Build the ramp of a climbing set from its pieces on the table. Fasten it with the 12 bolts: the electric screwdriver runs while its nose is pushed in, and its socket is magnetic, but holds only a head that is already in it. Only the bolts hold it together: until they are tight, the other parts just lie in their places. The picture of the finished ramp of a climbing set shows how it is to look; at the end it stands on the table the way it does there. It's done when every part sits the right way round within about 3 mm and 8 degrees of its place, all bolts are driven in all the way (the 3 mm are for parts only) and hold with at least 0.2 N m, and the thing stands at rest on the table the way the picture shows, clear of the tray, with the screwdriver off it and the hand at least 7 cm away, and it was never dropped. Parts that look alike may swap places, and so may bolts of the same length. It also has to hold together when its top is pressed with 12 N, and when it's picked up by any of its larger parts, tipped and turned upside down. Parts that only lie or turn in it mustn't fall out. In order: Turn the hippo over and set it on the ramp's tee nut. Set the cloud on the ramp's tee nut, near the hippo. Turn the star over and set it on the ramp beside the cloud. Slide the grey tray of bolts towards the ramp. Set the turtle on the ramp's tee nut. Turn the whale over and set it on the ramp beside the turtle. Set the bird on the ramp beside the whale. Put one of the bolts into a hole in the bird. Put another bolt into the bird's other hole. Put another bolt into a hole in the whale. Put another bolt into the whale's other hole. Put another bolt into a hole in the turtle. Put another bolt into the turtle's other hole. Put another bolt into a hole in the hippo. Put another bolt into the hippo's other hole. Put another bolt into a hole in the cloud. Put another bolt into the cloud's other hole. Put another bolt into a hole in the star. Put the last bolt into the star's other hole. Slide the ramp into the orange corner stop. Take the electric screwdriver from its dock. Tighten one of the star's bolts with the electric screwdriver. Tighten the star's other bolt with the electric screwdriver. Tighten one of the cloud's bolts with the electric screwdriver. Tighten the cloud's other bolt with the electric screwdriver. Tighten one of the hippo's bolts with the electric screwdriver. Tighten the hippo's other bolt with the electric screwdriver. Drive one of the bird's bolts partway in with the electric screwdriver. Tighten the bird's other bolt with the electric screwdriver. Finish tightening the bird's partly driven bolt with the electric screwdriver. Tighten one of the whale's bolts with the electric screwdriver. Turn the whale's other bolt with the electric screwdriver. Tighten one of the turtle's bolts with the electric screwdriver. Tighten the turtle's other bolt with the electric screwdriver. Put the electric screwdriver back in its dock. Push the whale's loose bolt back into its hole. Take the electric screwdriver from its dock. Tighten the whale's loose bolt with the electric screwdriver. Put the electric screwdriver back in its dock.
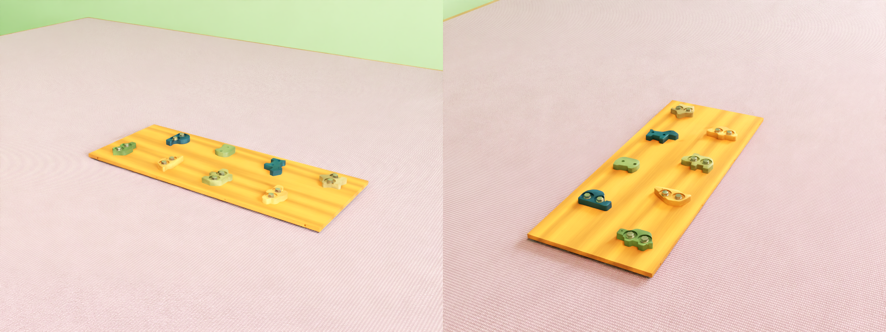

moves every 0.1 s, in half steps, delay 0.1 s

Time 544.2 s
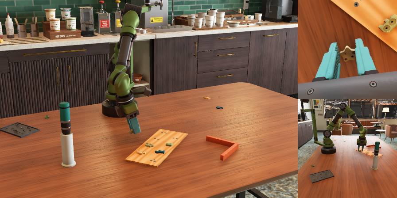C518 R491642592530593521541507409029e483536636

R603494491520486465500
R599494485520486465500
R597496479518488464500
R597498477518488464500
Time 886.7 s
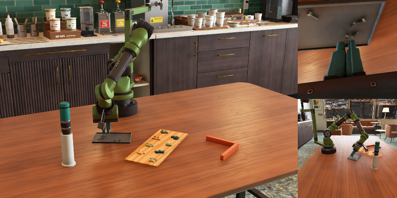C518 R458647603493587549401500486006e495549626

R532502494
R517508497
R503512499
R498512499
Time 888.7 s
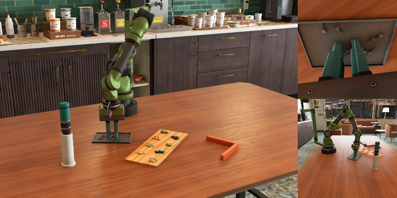C518 R463651597499600505401500487017e493538639

hold
R500500500
hold
Re531518500
hold
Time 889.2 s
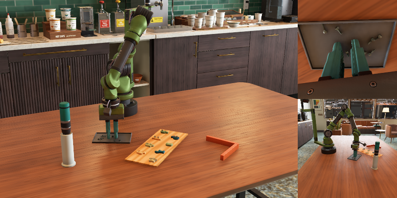C518 R463651597500600503401500487017e495539640

hold
hold
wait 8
R500500500500498500495
R503502499500496500500
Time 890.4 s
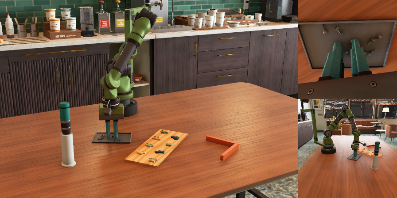C518 R463651597500600503401500486017e496539640

R503504499500494500500
R503504499500494500505
R503502499500496500500
hold
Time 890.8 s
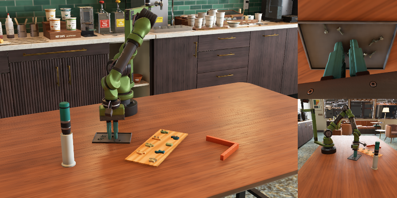C518 R463652597500600503401500483012e497540639

R501502498500498500487
hold
hold
hold
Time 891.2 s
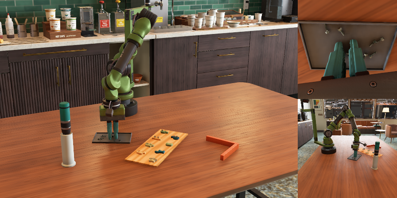C518 R463652596500600503402500481006e497540639

hold
hold
hold
hold
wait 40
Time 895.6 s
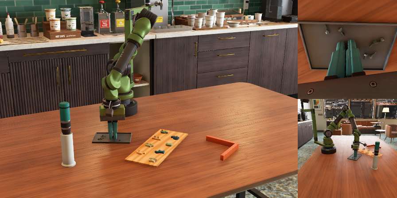C518 R463652596500600503402500481006e497540639

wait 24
R500498500
R500494500
R504488497496500503500
R512482495493500505500
R521478488485500508500
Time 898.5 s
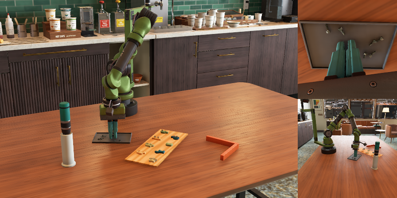C518 R464650596498600501402498482006e498538643

R535476479474500512500
R546478471462500514500
R554480464451500518500
R554484462445504517500
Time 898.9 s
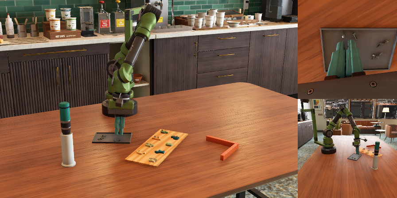C518 R472645591489597478403485484006e504536657

R548486466443506512500
R539488470445510508500
R534486477445514506500
R529486483444520505500
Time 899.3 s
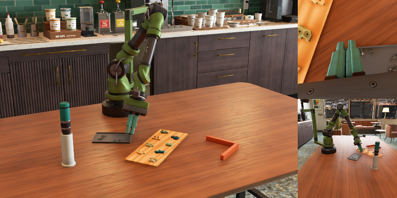C518 R482642584478578442404472499006e507536664

R529486487443524503500
R531486491444528501500
R533484496446534500500
R536486509450540502500
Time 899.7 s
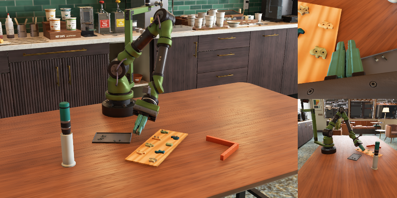C518 R489639581462548421408476529006e522548670

R538490521454546502500
R543494535462552499500
R547498548470558496500
R551500559479562494500
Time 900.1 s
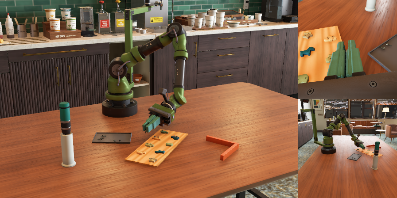C518 R497637585438525426422488561006e530559673

R554504567487564491500
R552510566495558488500
R544516560500550487500
R533516546504540488500
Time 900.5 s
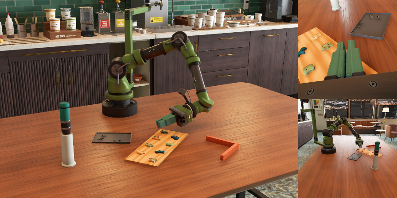C518 R510639601411524462461500592006e535569669

R522514529503526490500
R511512514501514494500
R502510505502506496500
R498506499
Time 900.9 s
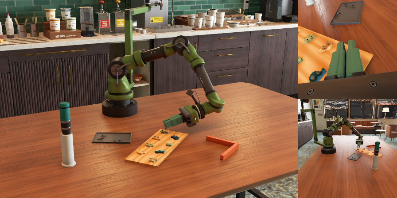C518 R515642607407530478477500597006e535571667

hold
hold
hold
hold
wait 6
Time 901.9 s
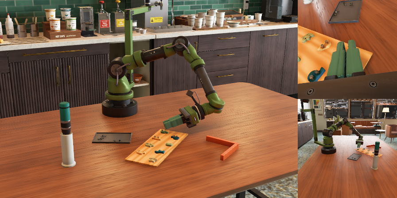C518 R514643607407531479478500598006e535571666

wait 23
R498502499
R498504499
R498506499
R498506499
R500506500
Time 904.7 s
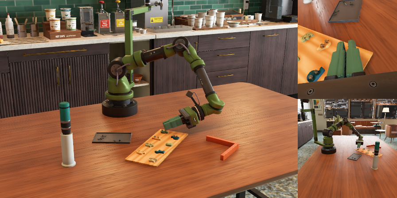C518 R514644607407531479478500597006e535572666

R500506500
R500506500
R500504500
R500504500
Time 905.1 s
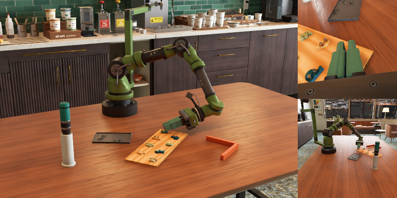C518 R514645607407531479478500598006e536573665

hold
R500502500
hold
hold
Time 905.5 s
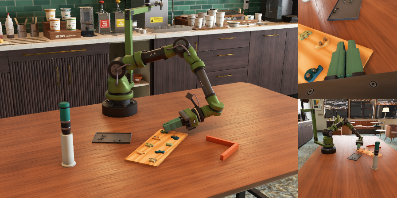C518 R514646607407531479478500598006e536573665

hold
hold
Re496494489
hold
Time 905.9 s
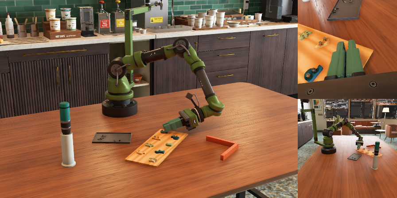C518 R514646607407531479478500597006e535573665

hold
hold
hold
R500500500499500502516
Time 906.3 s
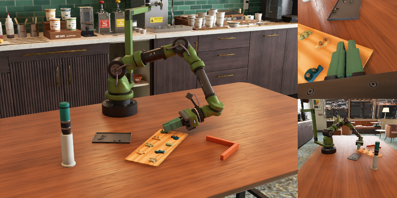C518 R514646607407531479478500598006e535572664

hold
hold
hold
hold
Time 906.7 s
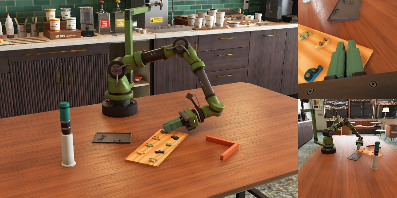C518 R514646607407530479478500598021e535573664

hold
hold
hold
hold
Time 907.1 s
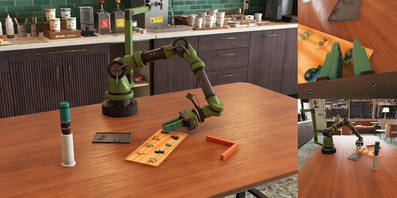C518 R514646607407530479478500598022e535573664

hold
hold
Re496494491
hold
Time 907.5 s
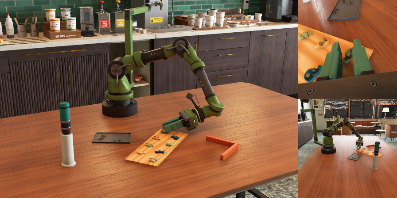C518 R514646607407530479478500597022e535572663

hold
hold
hold
hold
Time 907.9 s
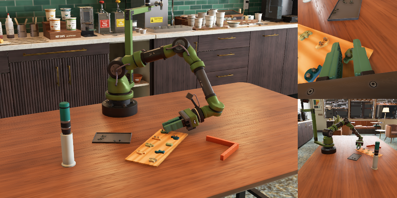C518 R514646607407530479478500598022e535572663

hold
hold
hold
hold
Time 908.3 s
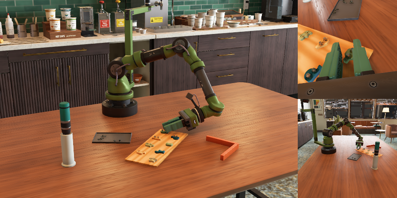C518 R514646607407530479478500598022e535572663

hold
hold
hold
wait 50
R500496500
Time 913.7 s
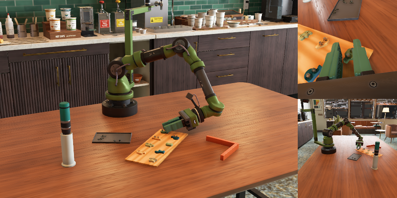C518 R514646607407530479478500598022e535572663

R498488499498498499500
R496482496498492499500
R491478487496484500503
R484476479492472503500
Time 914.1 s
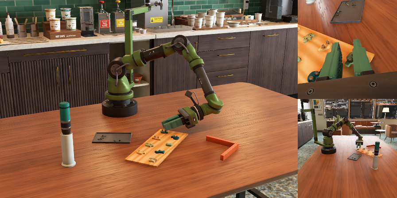C518 R513642606409530472472502596022e534568665

R476478468490458502500
R468480457492446503500
R464482451497438501503
R461488447508434497496
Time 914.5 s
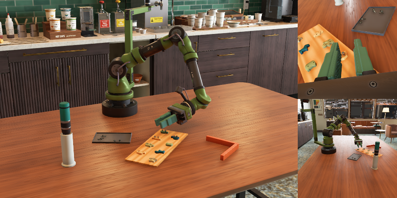C518 R506638597426526438438506578025e530559673

R460492446521436497500
R456498449535440497500
R451504455547446499506
R442512464555450501500
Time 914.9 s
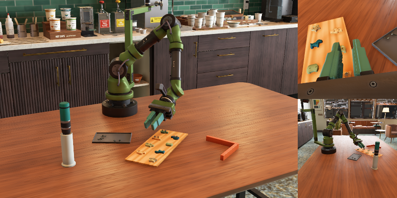C518 R496637585460546421410493542021e519544673

R438516476561454503500
R434520489564456505500
R433518500562456506500
R435514510561456503500
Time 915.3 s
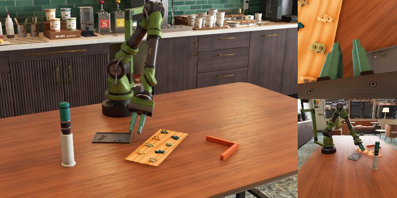C518 R482641583482578441402480503021e499531661

R437510518560456501500
R438504525561458499500
R445502531556462499500
R456502530548468497500
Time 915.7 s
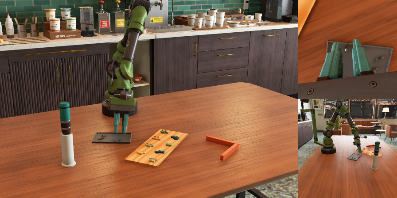C518 R470642587495596472406486468021e490529654

R469504522539474497500
R479508514529482496500
R488510510517488497500
R495508506507494499500
